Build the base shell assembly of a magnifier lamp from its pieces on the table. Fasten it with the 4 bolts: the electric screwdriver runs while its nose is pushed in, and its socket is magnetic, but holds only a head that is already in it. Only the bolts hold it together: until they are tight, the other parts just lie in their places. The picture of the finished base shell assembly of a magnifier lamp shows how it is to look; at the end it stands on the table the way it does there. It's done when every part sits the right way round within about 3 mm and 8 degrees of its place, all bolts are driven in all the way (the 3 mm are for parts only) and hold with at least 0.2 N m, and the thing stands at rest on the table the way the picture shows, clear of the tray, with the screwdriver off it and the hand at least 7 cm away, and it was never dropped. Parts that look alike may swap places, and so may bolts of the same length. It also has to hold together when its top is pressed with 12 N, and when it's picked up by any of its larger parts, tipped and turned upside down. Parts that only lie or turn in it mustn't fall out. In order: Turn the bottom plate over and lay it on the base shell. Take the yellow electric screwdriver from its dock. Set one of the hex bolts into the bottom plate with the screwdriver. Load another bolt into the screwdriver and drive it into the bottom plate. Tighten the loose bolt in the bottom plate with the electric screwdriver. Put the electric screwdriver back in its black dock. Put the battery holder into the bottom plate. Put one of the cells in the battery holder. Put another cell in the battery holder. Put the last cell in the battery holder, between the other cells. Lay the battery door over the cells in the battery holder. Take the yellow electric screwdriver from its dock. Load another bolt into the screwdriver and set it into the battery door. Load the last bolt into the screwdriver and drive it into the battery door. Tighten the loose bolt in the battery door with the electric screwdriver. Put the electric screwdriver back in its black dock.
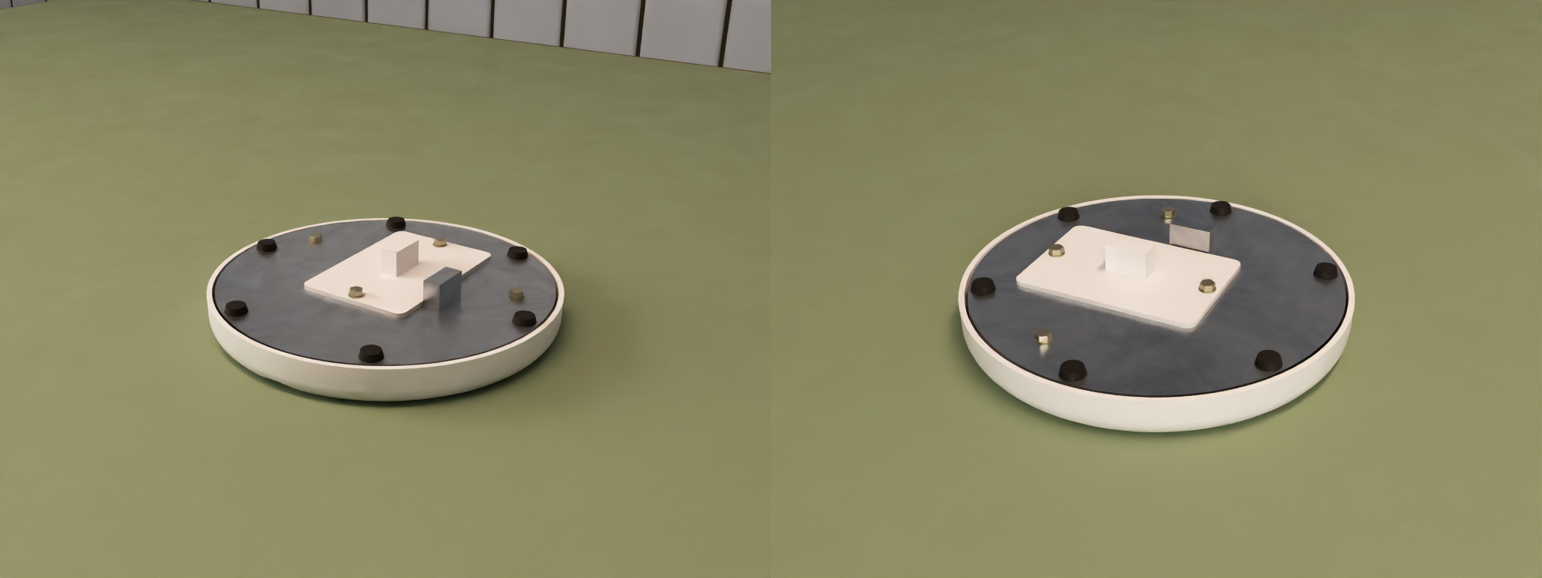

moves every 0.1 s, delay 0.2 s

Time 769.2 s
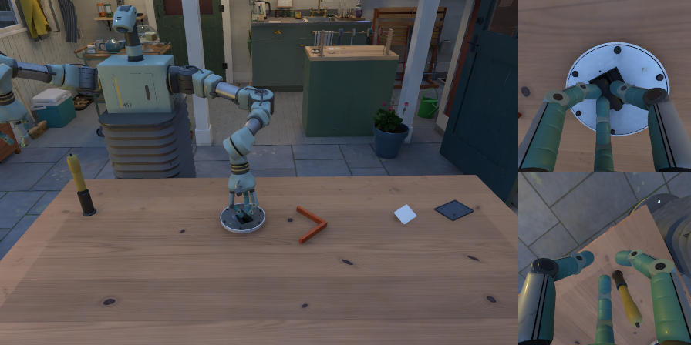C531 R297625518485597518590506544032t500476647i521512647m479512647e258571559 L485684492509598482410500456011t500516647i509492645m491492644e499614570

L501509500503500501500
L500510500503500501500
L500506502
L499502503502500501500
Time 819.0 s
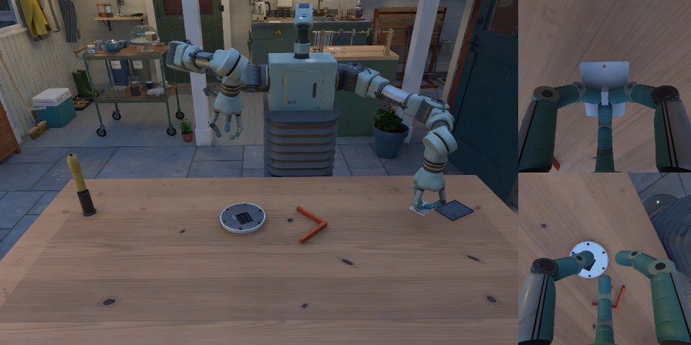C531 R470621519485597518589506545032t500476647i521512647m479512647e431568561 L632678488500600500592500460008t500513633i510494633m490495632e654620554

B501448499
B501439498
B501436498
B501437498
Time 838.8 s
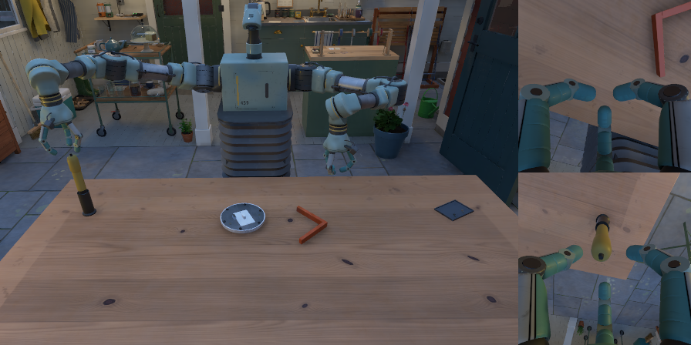C531 R338629510500600500404500526061t500461647i533519647m467519647e364580576 L565661520504600492443495418024t500520632i517490632m483490633e619604566

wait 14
R502502502
R503507502
R503516502
R503523502
R502528502
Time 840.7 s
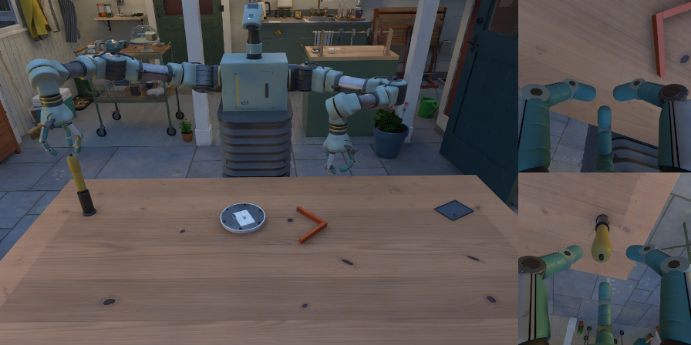C531 R338630510500600500404500526061t500461647i533519647m467519647e363580576 L565661520504600492443496418024t500520632i517490632m483490633e619604566

R502530502
R501530502
R502530501
R501525502
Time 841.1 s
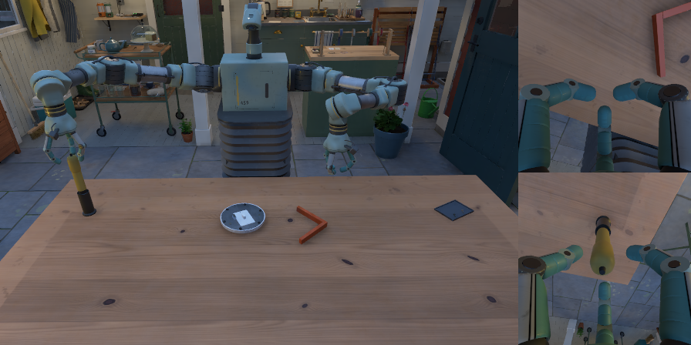C531 R339639511500600500404500527061t500461647i533519647m467519647e361584578 L565661520504600492443496418024t500520632i517490632m483490633e619604566

R502518501
R501509501
hold
hold
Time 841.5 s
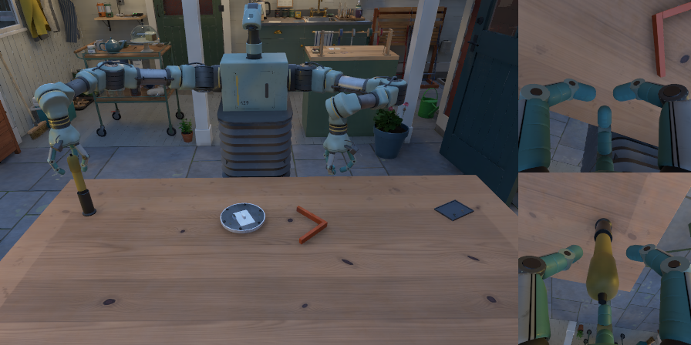C531 R339648511500600500404500527061t500461647i533519647m467519647e360589579 L565661520504600492443496418024t500520632i517490632m483490633e619604566

Rt500505500i496497500m505497500
Rt500506500i495497500
Rt500506500m505497500
Rt500506500i495497500m506497500
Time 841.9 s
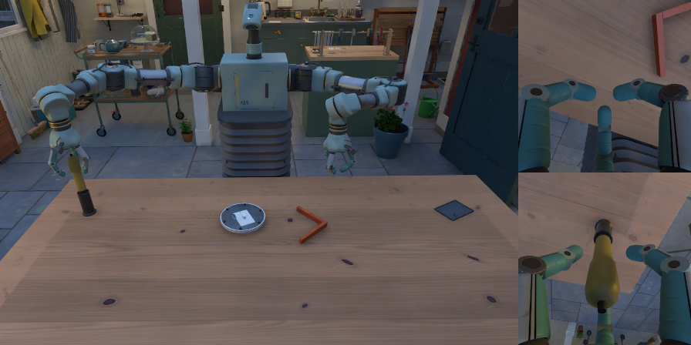C531 R339649511500600500404500526060t500462647i533519647m467519647e359590579 L565661520504600492443496418024t500520632i517490632m483490633e619604566

Rt500506500i495497500m506497500
Rt500506500i495497500m506497500
Rt500506500i495497500m506496500
Rt500506500i495497500m506496500
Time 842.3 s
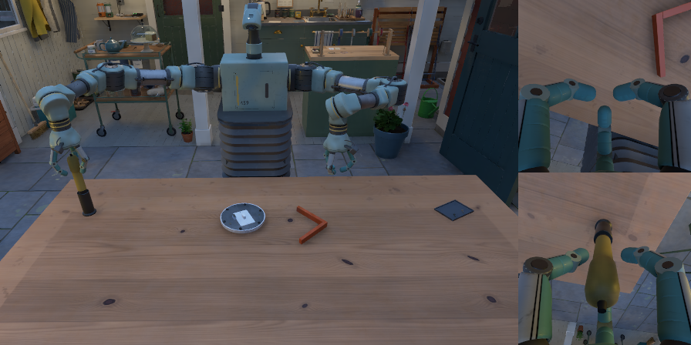C531 R339649511500600500404500526044t500470647i527515647m474515647e359590579 L565661520504600492443496418024t500520632i517490632m483490633e619604566

Rt500506500i495497500m506496500
Rt500501500i495497500m501499499
Rt500500499i495497499
Rt500514494i486492493m517489491
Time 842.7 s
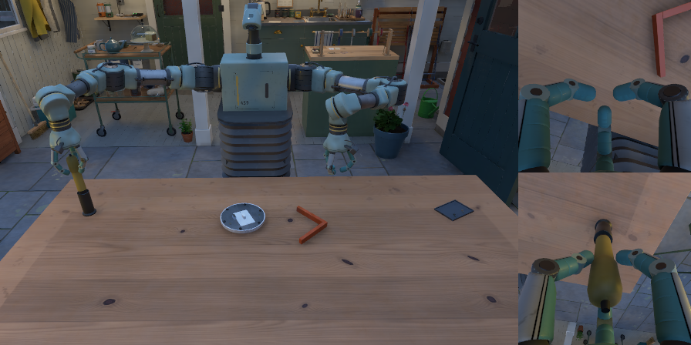C531 R339649511500600500404500526032t500476647i521512647m480512648e359590579 L565661520504600492443496418024t500520632i517490632m483490633e619604566

Rt500526487i473485482m532482480
Rt500534480i465480471m540477468
Ri465480472m538477469
Rt500531482m537476470
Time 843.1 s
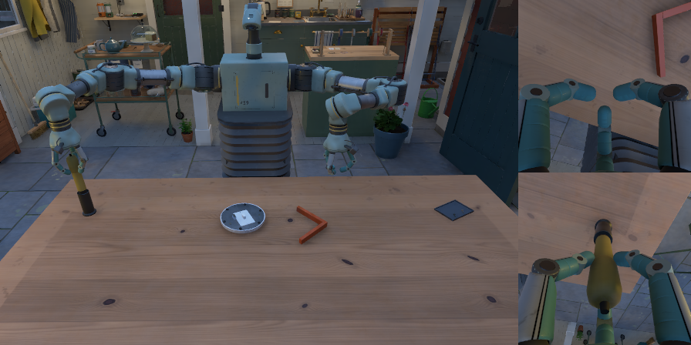C531 R339650511500600500404500526027t500478647i518510646m481511647e359590579 L565661520504600492443496418024t500520632i517490632m483490633e619604566

Rm535475471
hold
Ri464482473
hold
Rm535474471
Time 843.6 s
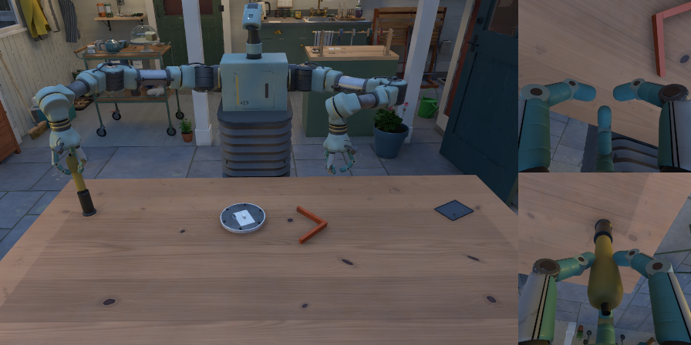C531 R339650511500600500404500526026t500479646i519509646m483513646e359590579 L565661520504600492443496418024t500520632i517490632m483490633e619604566

R502494501
R502490501
R502482501i464483473m535474471
R502474502
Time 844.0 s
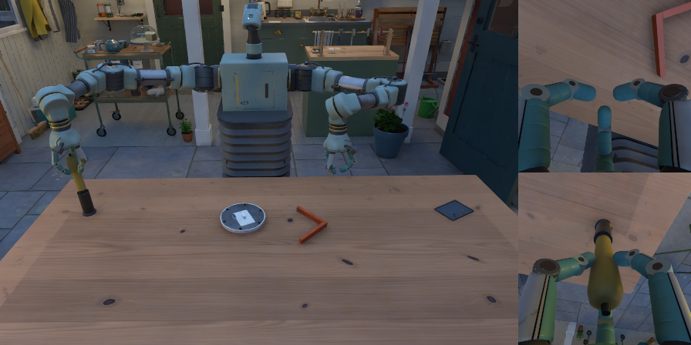C531 R339650511500600500404500527026t500479646i518509646m483512646e359590579 L565661520504600492443496418024t500520632i517490632m483490633e619604566

R503466502
R503462502m535474470
R502460502
R501460502
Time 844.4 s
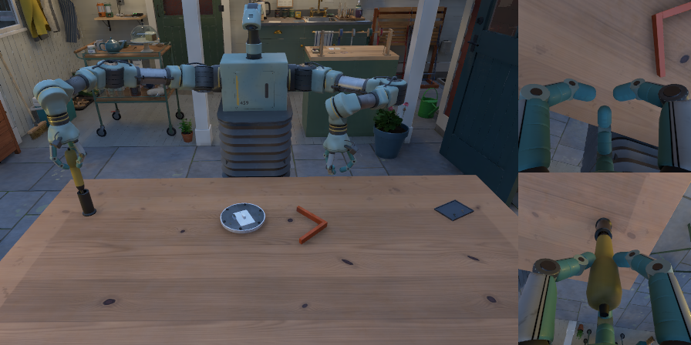C531 R339643511500600500404500526026t500479646i517510645m482512647e360587579 L565661520504600492443496418024t500520632i517490632m483490633e619604566

R501461502i467480474m537477470
R502463502
R502470502m538478470
R503478502
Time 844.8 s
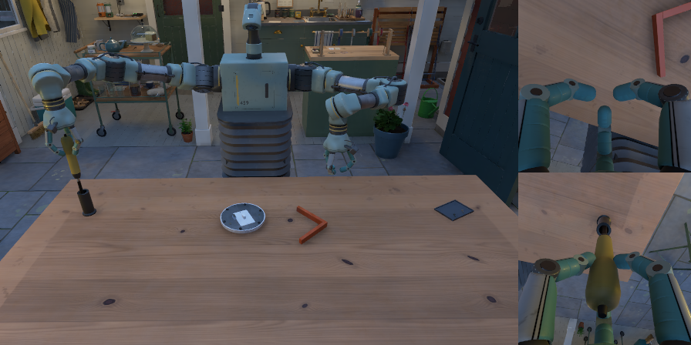C531 R339631511500600500404500526026t500479646i516512645m480509647e362581577 L565661520504600492443496418024t500520632i517490632m483490633e620604566

R502486502i468479474
hold
hold
hold
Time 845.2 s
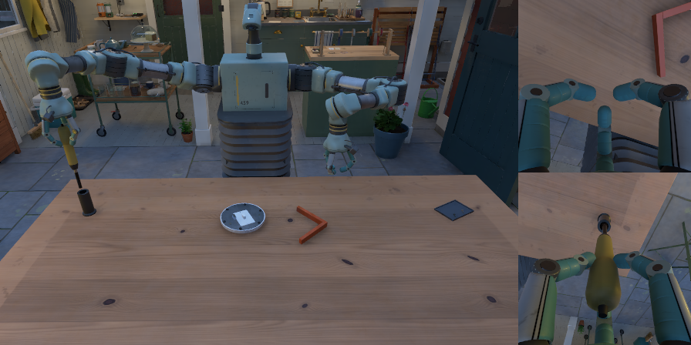C531 R339623511500600500404500526026t500479646i516511645m481510647e365577576 L565661520504600492443496418024t500520632i517490632m483490633e619604566

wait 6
Ri468479475
hold
hold
hold
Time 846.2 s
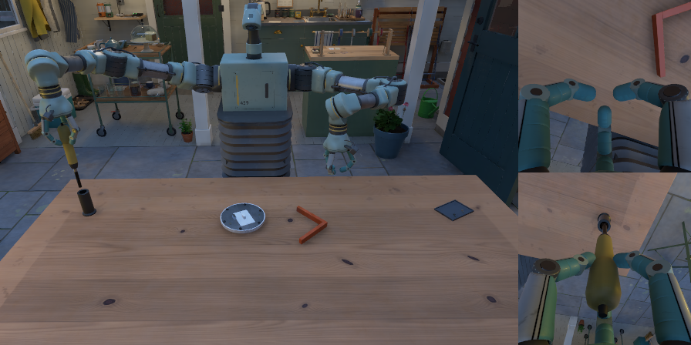C531 R339623511500600500404500526026t500479646i517511645m481510647e365576576 L565661520504600492443496418024t500520632i517490632m483490633e619604566

hold
Rt499531482
Rt499531482
Rt499531482i468479475
Rt499531482
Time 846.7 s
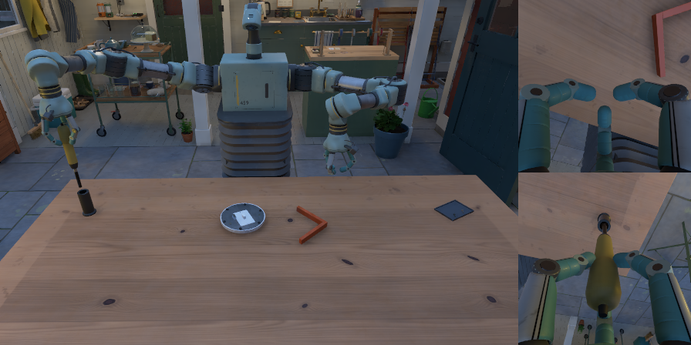C531 R339623511500600500404500526026t500479646i517510645m482510647e365576576 L565661520504600492443496418024t500520632i517490632m483490633e619604566

Rt499531482
Rt499531482
Rt499531482m535475470
Rt499531482i466481474
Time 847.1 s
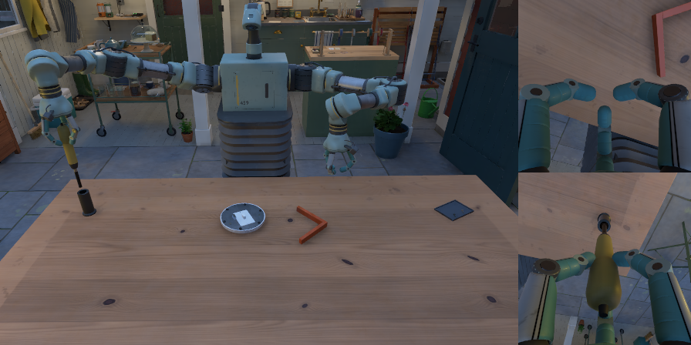C531 R339623511500600500404500526025t500479646i518509645m483512647e365576576 L565661520504600492443496418024t500520632i517490632m483490633e619604566

Rt499531482
Rt499531482
Rt499531482m535474470
Rt499531482i466482475
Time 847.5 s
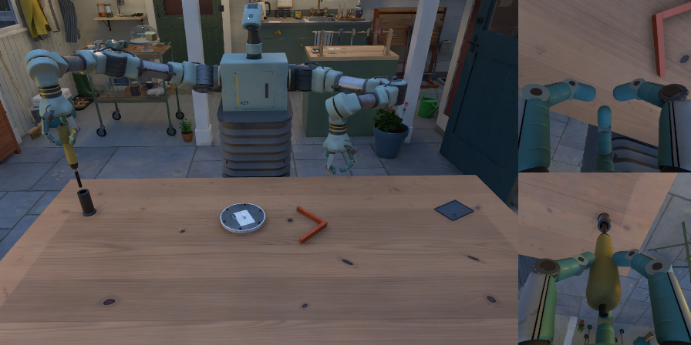C531 R339623511500600500404500526025t500479646i518509645m483512646e365576576 L565661520504600492443496418024t500520632i517490632m483490633e619604566

Rt499531482
hold
hold
hold
